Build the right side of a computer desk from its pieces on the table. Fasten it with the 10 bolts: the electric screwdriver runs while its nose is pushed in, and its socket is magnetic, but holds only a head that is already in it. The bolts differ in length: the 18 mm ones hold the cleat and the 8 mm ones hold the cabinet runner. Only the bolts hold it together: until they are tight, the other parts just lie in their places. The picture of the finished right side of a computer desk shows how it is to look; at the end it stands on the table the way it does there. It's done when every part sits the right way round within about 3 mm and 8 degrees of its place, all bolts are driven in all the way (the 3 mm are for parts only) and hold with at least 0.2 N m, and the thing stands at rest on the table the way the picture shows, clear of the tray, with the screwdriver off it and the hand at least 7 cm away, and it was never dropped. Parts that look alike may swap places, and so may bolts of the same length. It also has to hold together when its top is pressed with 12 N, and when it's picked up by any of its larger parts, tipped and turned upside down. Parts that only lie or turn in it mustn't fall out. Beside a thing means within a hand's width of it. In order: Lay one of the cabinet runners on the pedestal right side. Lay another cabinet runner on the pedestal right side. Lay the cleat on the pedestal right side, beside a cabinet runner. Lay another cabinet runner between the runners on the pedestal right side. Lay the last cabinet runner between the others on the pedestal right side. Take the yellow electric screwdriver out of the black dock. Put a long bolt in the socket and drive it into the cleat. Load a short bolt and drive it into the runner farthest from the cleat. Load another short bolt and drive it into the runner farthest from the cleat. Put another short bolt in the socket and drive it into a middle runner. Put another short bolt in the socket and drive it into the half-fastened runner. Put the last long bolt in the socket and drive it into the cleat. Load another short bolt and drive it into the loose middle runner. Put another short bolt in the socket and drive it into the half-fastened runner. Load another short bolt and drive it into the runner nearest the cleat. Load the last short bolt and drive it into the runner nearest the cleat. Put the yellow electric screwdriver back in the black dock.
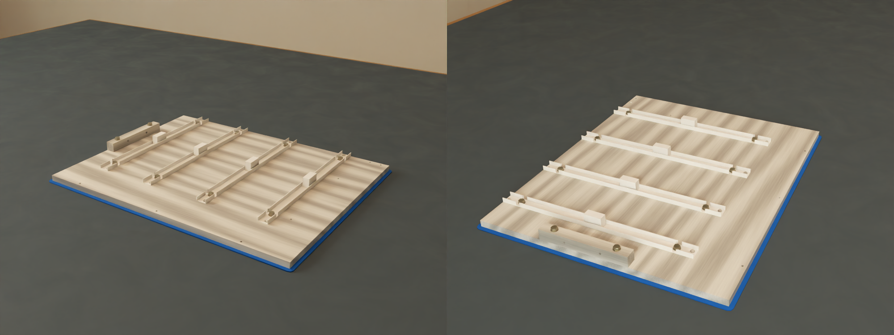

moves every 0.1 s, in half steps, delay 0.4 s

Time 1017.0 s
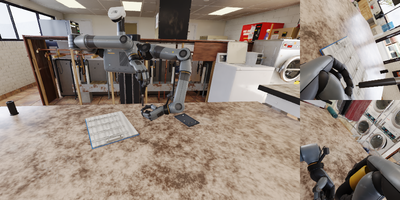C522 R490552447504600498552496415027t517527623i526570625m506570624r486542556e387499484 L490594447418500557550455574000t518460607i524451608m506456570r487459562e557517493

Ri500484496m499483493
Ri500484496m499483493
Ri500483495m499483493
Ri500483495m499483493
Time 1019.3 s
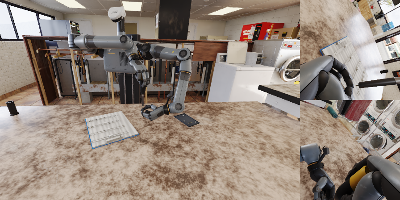C522 R490552447504600498552496415027t516527623i526570625m506570624r486542556e387499484 L490594447418500557550455574000t518460607i524451608m506456570r487459562e557517493

Ri500483495m499483493
Ri500483495m499483493
Ri500484495m499483493
Ri500484495m499483493
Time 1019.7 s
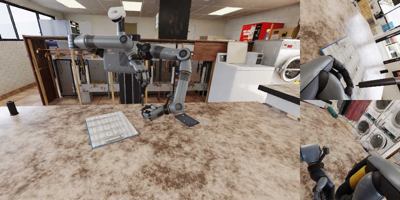C522 R490552447504600498552496415027t516527623i526570625m506570624r486542556e387499484 L490594447418500557550455574000t518460607i524451608m506456570r487459562e557517493

Rt505533487i500484496m499483493
Ri500484496m499483493
Ri500484496m499483493
Ri500483495m499483493
Ri500483495m499483493
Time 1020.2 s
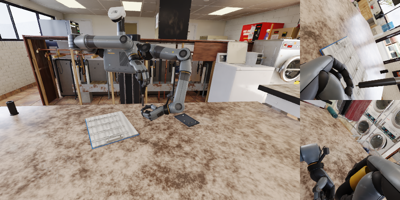C522 R490552447504600498552496415027t516527623i526570624m506570624r486542556e387499484 L490594447418500557550455574000t518460607i524451608m506456570r487459562e557517493

Ri500483495m499483493
Ri500483495m499483493
Ri500483496m499483493
Ri500484496m499483493
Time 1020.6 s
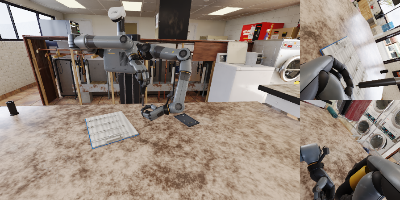C522 R490552447504600498552496415027t517527623i526570625m506570624r486542556e387499484 L490594447418500557550455574000t518460607i524451608m506456570r487459562e557517493

Ri500483495m499483493
Ri500483495m499483493
Ri500483495m499483493
Ri500484495m499483493
Ri500484495m499483493
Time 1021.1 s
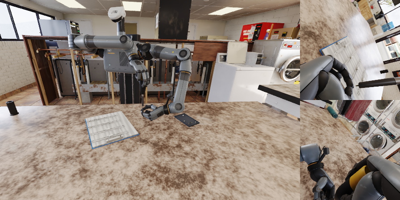C522 R490552447504600498552496415027t517527623i526570625m506570624r486542556e387499484 L490594447418500557550455574000t518460607i524451608m506456570r487459562e557517493

Ri500484495m499483493
Ri500484496m499483493
Ri500484496m499483493
Ri500484496m499483493
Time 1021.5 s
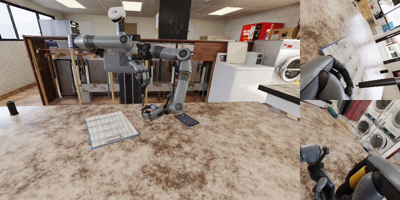C522 R490552447504600498552496415027t517527623i526570624m506570624r486542556e387499484 L490594447418500557550455574000t518460607i524451608m506456570r487459562e557517493

Ri500483495m499483493
Ri500483495m499483493
Ri500483495m499483493
Ri500483496m499483493
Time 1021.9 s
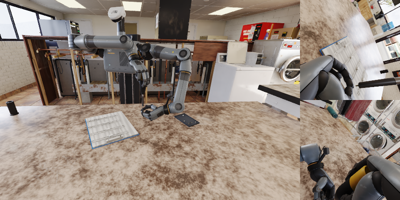C522 R490552447504600498552496415027t517527623i526570625m506570624r486542556e387499484 L490594447418500557550455574000t518460607i524451608m506456570r487459562e557517493

Ri500483496m499483493
Ri500483496m499483493
Rt504533487i500483495m499483493
Ri500483495m499483493
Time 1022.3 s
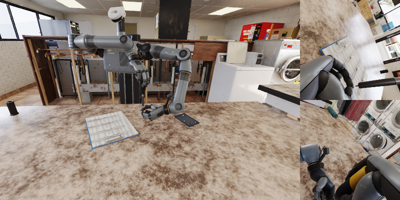C522 R490552447504600498552496415027t517527623i526570624m506570624r486542556e387499484 L490594447418500557550455574000t518460607i524451608m506456570r487459562e557517493

Ri500483495m499483493
R498496499i500484495m499483493 L503500499t500499500
R498494499i500484495m499483493 L515502492t500502500i500498500m500500501r500500501
R500490500i500484495m499483493 L529506485496504498500t500504501i501493501m500500503r500501503
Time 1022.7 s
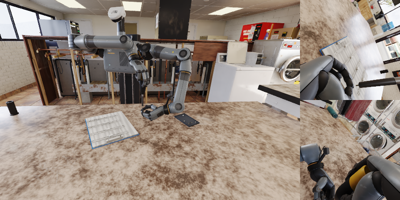C522 R490552447504600498552496415027t517527623i526570625m506570624r486542556e387499484 L490594447418500557550455574000t518460607i524451608m506456570r487459562e557517493

R500486500i500484495m499483493 L539506483481514493500t500506501i501491501m500500504r500501504
R497486501i500484496m499483493 L543504485464524487500
R492488503i500484496m499483493 L535498492455530483500m500500502
R486494502i500484496m499483493 L527494500452532479500r500500501
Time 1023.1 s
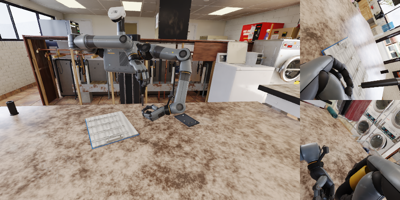C522 R490552447504600498552496415027t517527623i526570624m506570624r486542556e387499484 L494595445418501557551455574000t518462607i524448608m506456571r487459563e557518493

R480500504i500483495m499483493 L525494503453532477500e502466501
R476506504i500483495m499483493e478506500 L525496503453532477500
R474510503i500483495m499483493 L523496502452532475500
R472512502i500483496m499483493 L524498505453532473500
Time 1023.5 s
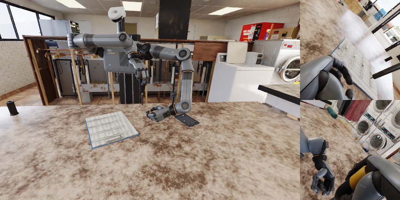C522 R488550447504600498552496415027t517527623i526570625m506570624r486542556e385498484 L502596444434531568562471573001t518466608i525441609m506457575r487460566e557516492

R470508501i500484496m499483493 L527494504453530473500
R468512502i500483495m499483493 L525496508456530472500
R468512502i500483495m499483493 L527498509457532470500
R468512502i500483495m499483493 L529502510458532468500
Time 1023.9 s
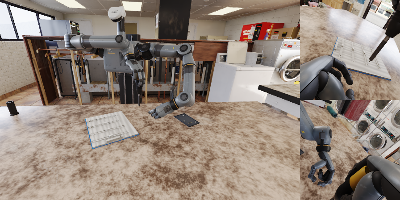C522 R484552447505600498552496415027t517527623i526570624m506570624r486542556e381500484 L508596444456562565573482566001t518466608i525441609m506457575r487460567e558511494

R470514503i500484495m499483493 L531502510458532468500
R470512501i500484495m499483493 L533504509460534467500
R470512501i500484495m499483493 L531504509463536466500
R470512501i500484496m499483493 L531504509465538467500
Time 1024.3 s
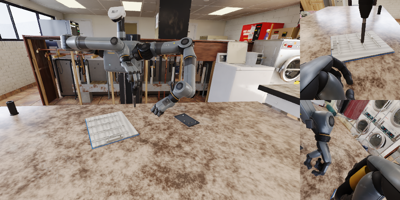C522 R476556447505600498552496415027t517527623i526570625m506570624r486542556e373501485 L516597445491590543585484551001t518466608i525441609m506457575r487460567e560500502

R470512503i500484496m499483493 L536504509467540466500
R470512503i500484496m499483493 L537506511472542466500
R471514504i500483495m499483493 L537508511476544466500
R471514504502500501500i500483495m499483493 L539508510481548466500
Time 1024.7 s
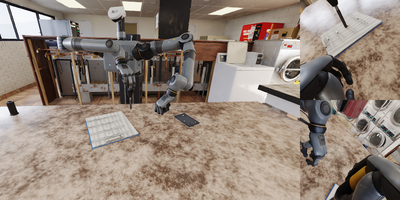C522 R469559447505600498552496415027t517527623i526570624m506570624r486542556e367502487 L524599446523596513591474532001t518466608i525441609m506457575r487460567e561493509

R470512501i500483495m499483493 L540506508486550469500
R470512501i500483496m499483493 L542506505492552470500
R470512503i500484496m499483493 L543506508500554473500
R472512502i500483496m499483493 L544506510507556477500
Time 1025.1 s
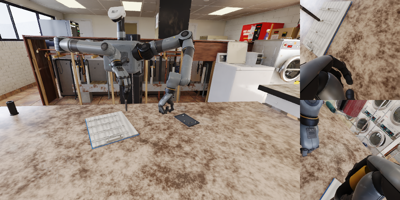C522 R464562448504600498552496415027t517527623i526570625m506570624r486542556e363503488 L532600447544589486590457511001t518466608i525441609m506457575r487460567e561490512

R473512500i500483495m499483493 L547504509511556481500
R476514499i500483495m499483493 L546504507519556485500
R479516501i500483495m499483493 L545504504524556487500
R484518501i500484495m499483493 L543504503529554492500
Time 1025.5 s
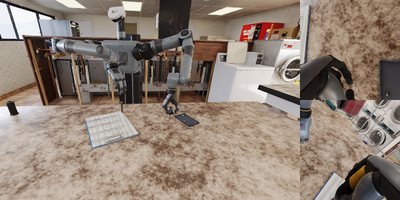C522 R456566448504600499552497415027t517527623i526570625m506570624r486542556e356505491 L543601448551577460574438473001t518466608i525441609m506457575r487460567e561489514

R487518500i500484495m499483493 L543502503532552498500
R490516502i500484495m499483493 L539500501535550501500
R495514502i500484496m499483493 L536502500537548502500
R496512500i500484496m499483493 L534506499540548504500
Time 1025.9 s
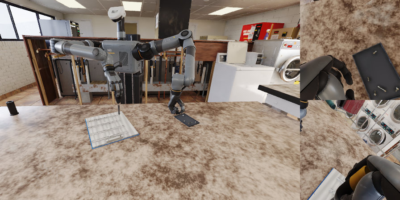C522 R452570448504600499552497415027t517527623i526570625m506570624r486542556e352507493 L553602449539580455548440436001t518466608i525441609m506457575r487460567e561490512

R498512499i500484496m499483493 L532508498543544508500e492534452
R500512500i500483495m499483493 L530512497542540509500
R501512503i500483495m499483493 L527522495539536510500
R498512504i500483495m499483493 L523534498533528509500
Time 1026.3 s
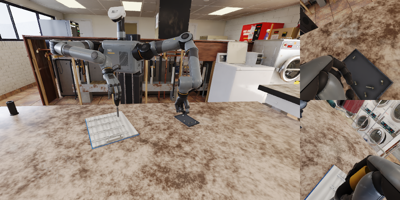C522 R450574448504600499552497415027t517527623i526570625m506570624r486542556e351508493 L561603450521592468520464409001t518466608i525441609m506457575r487460567e561496506

R499506502i500483496m499483493 L512536497518516504500
Ri500484496m499483493 L504534500
Ri500483495m499483493 L502520501
Ri500483495m499483493
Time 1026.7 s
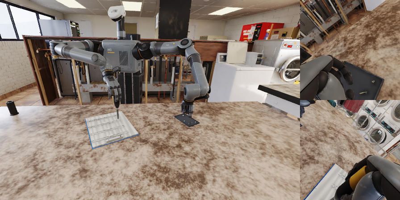C522 R450576448504600499552497415027t517527623i526570625m506570624r486542556e352509493 L566607450508599491498491400001t518466608i525441609m506457575r487460567e559503497

Ri500483495m499483493
R500498500i500484495m499483493
Ri500484495m499483493
Ri500484495m499483493
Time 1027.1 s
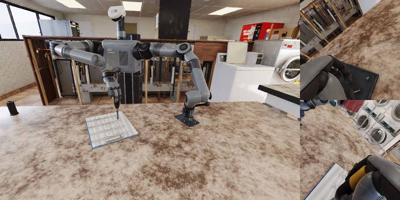C522 R450577448504600499552497415027t517527623i526570625m506570624r486542556e352510493 L567613450507600495493496400001t518466608i525441609m506457575r487460567e557510492

Ri500484496m499483493 L499498502
Ri500484496m499483493
Ri500484496m499483493
Rt503533487i500483495m499483493
Ri500483495m499483493
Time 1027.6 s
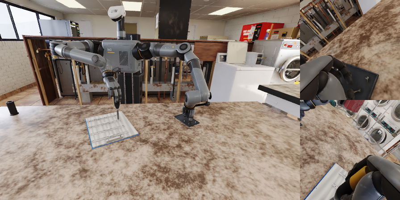C522 R450577448504600499552497415027t517527623i526570624m506570624r486542556e352510493 L567613450507600495493496400001t518466608i525441609m506457575r487460567e557510492

Ri500483495m499483493
Rt504533487i500484496m499483493
Ri500484496m499483493
Ri500484496m499483493
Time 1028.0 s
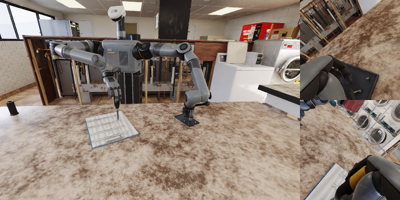C522 R450577448504600499552497415027t517527623i526570624m506570624r486542556e352510493 L567613450507600495493495400001t518466608i525441609m506457575r487460567e557510492

Ri500484496m499483493
Ri500484495m499483493
Ri500484495m499483493
Rt505533487i500484495m499483493
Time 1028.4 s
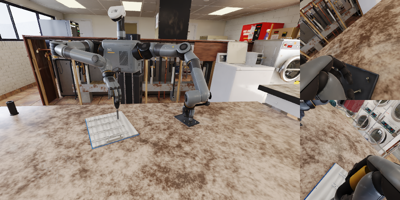C522 R450577448504600499552497415027t516527623i526570625m506570624r486542556e352510493 L567613450507600495493495400001t518466608i525441609m506457575r487460567e557510492

Ri500484496m499483493
Ri500484496m499483493
Ri500484496m499483493
Ri500483495m499483493
Ri500483495m499483493
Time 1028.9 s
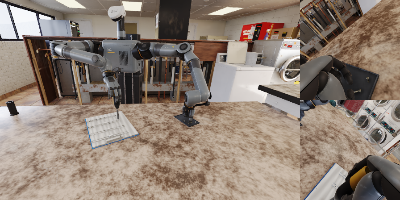C522 R450577448504600499552497415027t516527623i526570624m506570624r486542556e352510493 L567613450507600495493495400001t518466608i525441609m506457575r487460567e557510492

Ri500483495m499483493
Ri500484496m499483493
Ri500484496m499483493
Ri500484496m499483493
